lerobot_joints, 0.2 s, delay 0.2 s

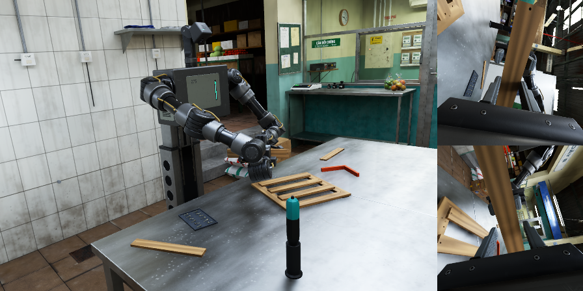R joints 73 10 -104 36 -52 93 104, 547 -37 192, -50 87 0, 0 0 100, 54. L joints 28 28 -64 110 1 -9 -53, 497 -42 193, 51 -86 1, 0 0 100, 38. Torso joints 753. Base. Camera 1372 -1080 588, -71 66 -25, 69 72 -7
{"right_j1.pos": 72.8, "right_j2.pos": 10.0, "right_j3.pos": -104.1, "right_j4.pos": 36.5, "right_j5.pos": -52.2, "right_j6.pos": 93.1, "right_j7.pos": 104.1, "right_grip.pos": 49, "left_j1.pos": 28.2, "left_j2.pos": 27.7, "left_j3.pos": -63.6, "left_j4.pos": 110.3, "left_j5.pos": 0.9, "left_j6.pos": -9.0, "left_j7.pos": -53.0, "left_grip.pos": 35, "t1.pos": 753.3, "forward.pos": 0.0, "left.pos": 0.0, "turn_left.pos": 0.0}

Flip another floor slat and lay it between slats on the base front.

{"right_j1.pos": 73.0, "right_j2.pos": 10.0, "right_j3.pos": -105.0, "right_j4.pos": 35.8, "right_j5.pos": -51.1, "right_j6.pos": 94.2, "right_j7.pos": 104.8, "right_grip.pos": 49, "left_j1.pos": 27.6, "left_j2.pos": 30.8, "left_j3.pos": -63.5, "left_j4.pos": 112.3, "left_j5.pos": 0.3, "left_j6.pos": -7.6, "left_j7.pos": -53.0, "left_grip.pos": 30, "t1.pos": 753.4, "forward.pos": 0.0, "left.pos": 0.0, "turn_left.pos": 0.0}
